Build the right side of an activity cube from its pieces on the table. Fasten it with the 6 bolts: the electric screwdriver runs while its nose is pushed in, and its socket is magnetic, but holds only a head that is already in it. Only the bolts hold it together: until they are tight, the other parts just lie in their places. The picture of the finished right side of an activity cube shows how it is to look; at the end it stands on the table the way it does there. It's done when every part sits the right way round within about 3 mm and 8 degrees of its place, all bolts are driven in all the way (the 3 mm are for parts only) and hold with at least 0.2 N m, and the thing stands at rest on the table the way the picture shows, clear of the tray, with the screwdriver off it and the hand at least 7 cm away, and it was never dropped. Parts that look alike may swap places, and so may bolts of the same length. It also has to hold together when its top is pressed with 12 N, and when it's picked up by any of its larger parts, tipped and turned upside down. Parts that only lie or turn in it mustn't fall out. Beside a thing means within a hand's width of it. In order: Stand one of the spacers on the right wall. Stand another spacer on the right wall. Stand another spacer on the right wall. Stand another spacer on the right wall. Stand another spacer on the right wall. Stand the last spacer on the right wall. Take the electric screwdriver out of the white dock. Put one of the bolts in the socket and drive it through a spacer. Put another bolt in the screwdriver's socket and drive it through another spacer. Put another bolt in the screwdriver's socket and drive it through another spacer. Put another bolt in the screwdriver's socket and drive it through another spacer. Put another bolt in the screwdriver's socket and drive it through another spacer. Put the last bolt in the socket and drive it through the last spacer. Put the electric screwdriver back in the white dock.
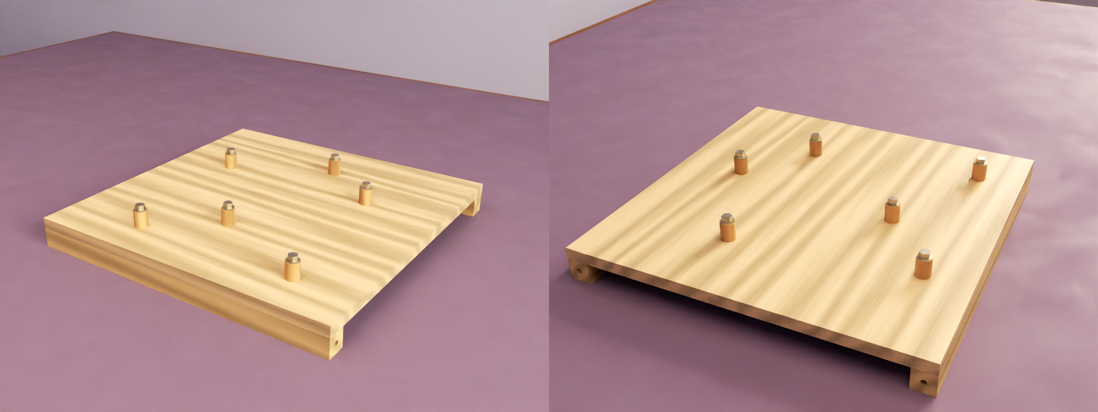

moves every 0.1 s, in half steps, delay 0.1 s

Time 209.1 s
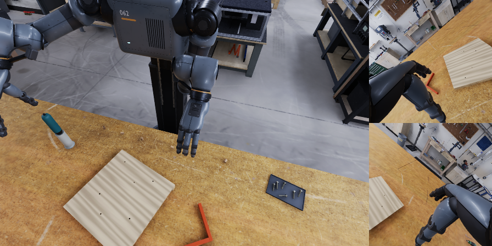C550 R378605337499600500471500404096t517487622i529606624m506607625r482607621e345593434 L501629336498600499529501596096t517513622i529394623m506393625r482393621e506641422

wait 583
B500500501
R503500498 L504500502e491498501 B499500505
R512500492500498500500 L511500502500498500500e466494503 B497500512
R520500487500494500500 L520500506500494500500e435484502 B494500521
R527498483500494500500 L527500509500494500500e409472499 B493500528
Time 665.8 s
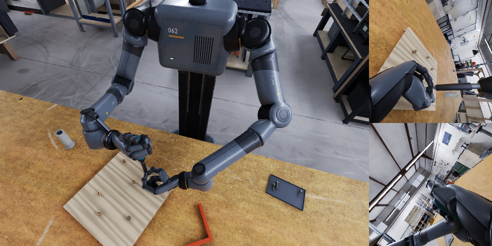C550 R477614328594480529527488404000t569594579i524545585m506541580r487535574e426644426 L462670323419492557553451569000t517461607i524448609m506456570r487459562e581626359

L497500502
Rr500501494
Rm500500494 L499498498
R501498502 L502498499
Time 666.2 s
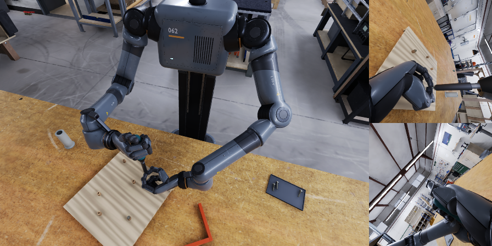C550 R477614328594480528527488404000t569594579i524545585m506541580r488535573e426644426 L461671323419492557553451569000t517460607i524448609m506456570r487459562e581626359

L503498501
L504500502
hold
hold
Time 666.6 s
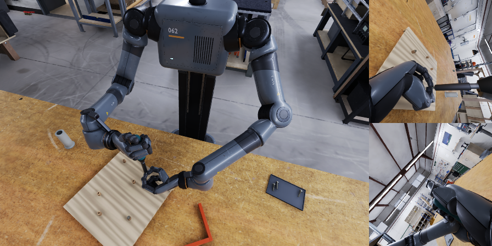C550 R477615328594480529527488404000t569594579i524545585m506540580r488535573e426644426 L462670323419492557553451569000t517461607i524448609m506456570r487459562e582626359

hold
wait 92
Lt501499500i500502499
Lt500501500i500499500
hold
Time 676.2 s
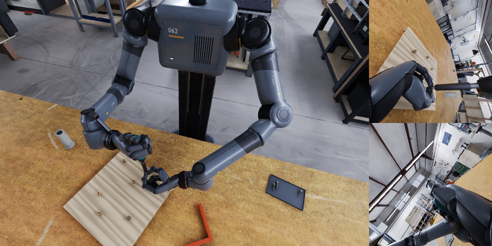C550 R477615328594479529527488404000t569594579i524545585m506540580r488535573e426644426 L462670323419492557553451569000t517461608i524448609m506456570r487459562e582626359

Lt500502500i500498500
L498500501t500502500i500498500
Lt500504500i500497500
Lt500504500i500494500m500500502r500500502
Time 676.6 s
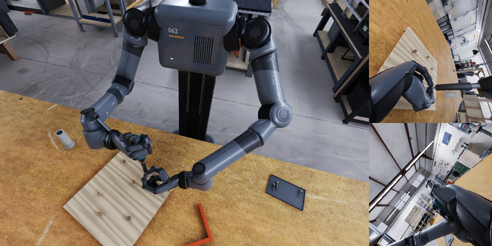C550 R477614328594480528527488404000t569594579i524545585m506540580r488535573e426644426 L461671323419492557553451569000t517463608i525445609m506456570r487459562e581626359

Lm500500504r500501503
Lt500502500m500500504r500501503
Lt501500500i500501500m500500503r500500502
L501500502t500505500i500496500r500500502
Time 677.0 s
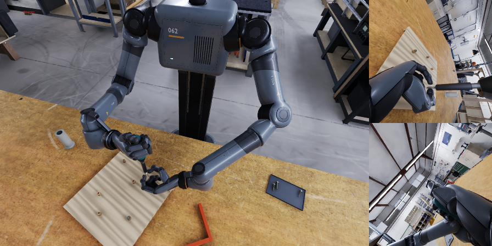C550 R477614328594480528527488404000t569594579i524545585m506540580r488535573e426644426 L461671323419492557553451569002t517467608i525440609m506456574r487460565e581626359

L500504500t500506500i500495500
L510504493t500505500
L521504484
L532504477499504498500
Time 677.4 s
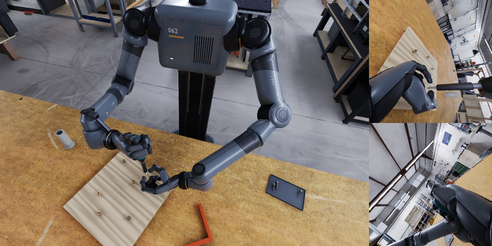C550 R477614328594480528527488404000t569594579i524545585m506540580r488535573e426644426 L463671322419492557553451569010t517472608i526435609m506456574r487460567e582626360

L538502473495508496500
R494500502 L532502477488512489500
R482504502 L516500485482518483500
R472508501 L505498490481522481500
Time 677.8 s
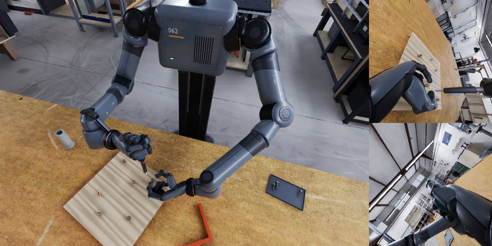C550 R476615328594480528527488404000t569594579i524545585m506540580r488535573e426644426 L470672317423501563555452568010t517472608i526435609m506456575r487460567e582622356

R465512501 L499496491478522481500e484460465
R461516502 L496496491476522482500
R459520503 L492494488476522482500
R462524501 L481494486477522484500
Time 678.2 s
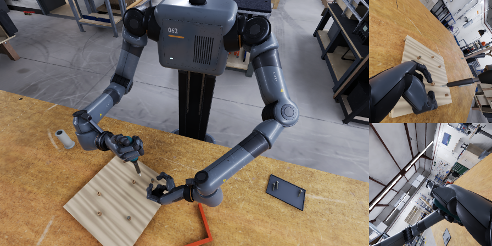C550 R468618328594480528526488404000t569594579i524545585m506540580r488535573e424643426 L470673316436522573560455566010t517472608i526435609m506456575r487460567e578615349

R467526500 L469492482476522485500
R475528497m500500494 L455490479475522487500
R482528498 L444488472476520489500
R491522501 L445490471482514490500
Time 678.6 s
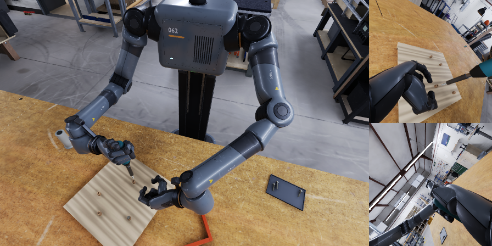C550 R461624328594480528526488404000t569594579i524545585m506540580r488535573e424642425 L463672312451541577566460563010t517472608i526435609m506456575r487460567e564610344

R497516502 L455492474490508495500
R499510503501500502500 L473494484494504499500
L490496495
hold
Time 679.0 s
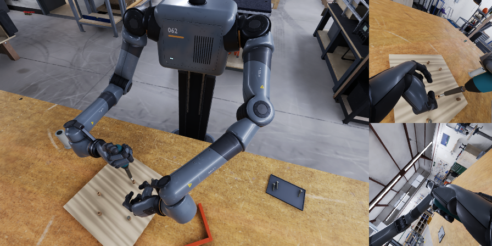C550 R460628328594479528526489404000t569594579i524545585m506540580r488535573e424642426 L455671307458548577569462562010t517472608i526435609m506456575r487460567e553608344

hold
L500500500
R500498500
hold
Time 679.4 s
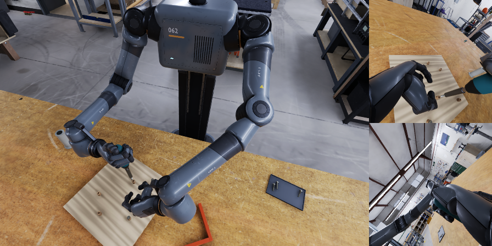C550 R460628328594480528526489404000t569594579i524545585m506540580r488535573e424642425 L455671307457548577569462562010t517472608i526435609m506456575r487460567e553608344

hold
hold
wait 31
R503500501
R504504500i500499494
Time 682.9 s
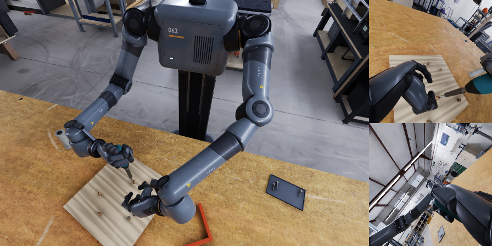C550 R460628328594480528526489404000t569594579i524545585m506540580r488535573e424642425 L455671307457548577569462562010t517472608i526435609m506456575r487460567e553608344

R506506498
R503506498
R502504499
R503504501
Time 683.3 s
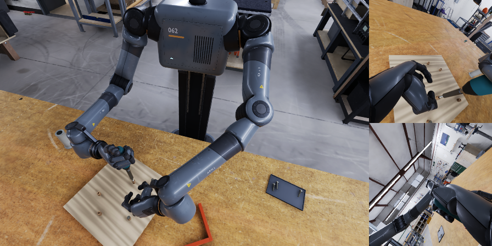C550 R461629327594480528526489404000t569594579i524545585m506540580r488535573e425643425 L455671307457548577569462562010t517472608i526435609m506456575r487460567e553608344

hold
R501500502
hold
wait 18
R499502503
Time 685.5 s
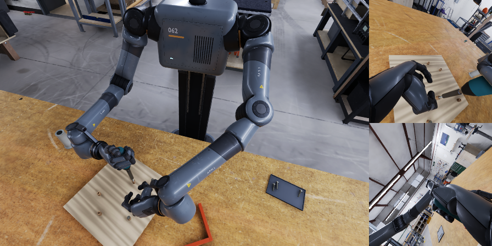C550 R461630327594480528526489404000t569594579i524545585m506540580r488535573e425643425 L455671307457548577569462562010t517472608i526435609m506456575r487460567e553608344

R498506504
R498508504
R499506503
R501506502
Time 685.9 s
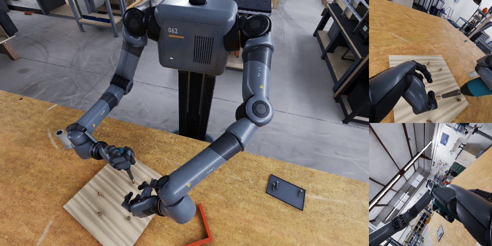C550 R461632328594480528526489404000t569594579i524545585m506540580r488535573e425643425 L455671307457548577569462562010t517472608i526435609m506456575r487460567e553608344

R502506499
R501506497
R501504497
R502504499
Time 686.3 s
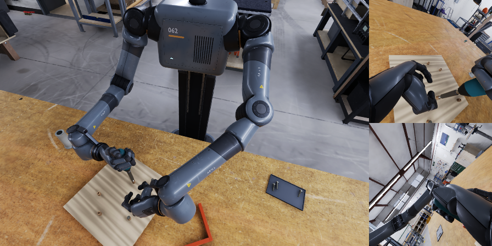C550 R461633328594480528526489404000t569594579i524545585m506540580r488535573e425643425 L455671307457548577569462562010t517472608i526435609m506456575r487460567e553608344

R500506500
R501506502
R501506502
R501506502
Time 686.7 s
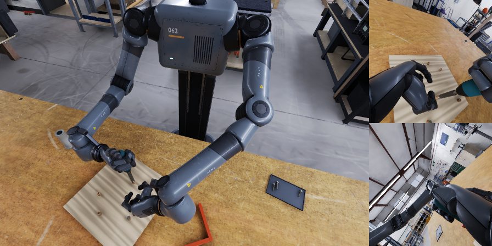C550 R461635327594480528526489404000t569594579i524545585m506540580r488535573e426643424 L455671307457548577569462562010t517472608i526435609m506456575r487460567e553608344

R501504502
R501502502
hold
hold
